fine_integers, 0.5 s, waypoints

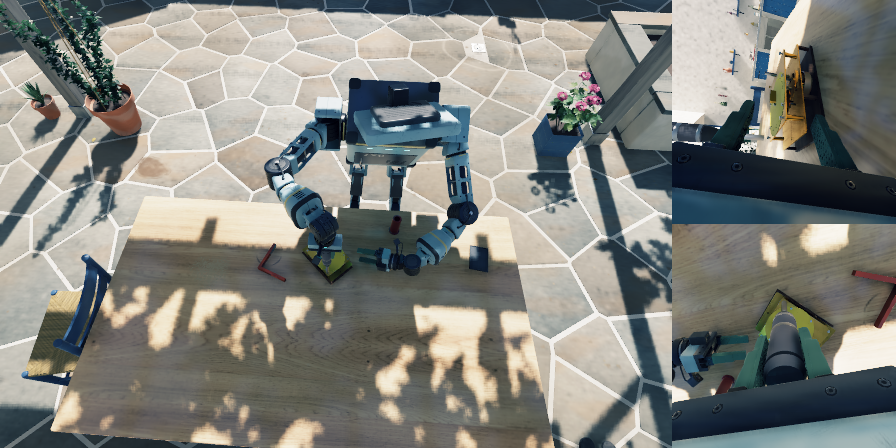R 607 -217 1016, -1 1 -100, 0 -100 -1, 34. L 517 -83 838, -22 -96 -17, 4 16 -99, 66. Base. Camera 1157 -151 2187, -50 -3 -86, -6 100 0
60711,-21682,101603,-31277,-3,143,3414,51685,-8298,83776,-2662,-22840,19241,6617,0,0,0

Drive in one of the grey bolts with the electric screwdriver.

60711,-21682,101003,-31411,32,202,2418,51672,-8269,83853,-2837,-22870,19205,6617,24,-48,-2
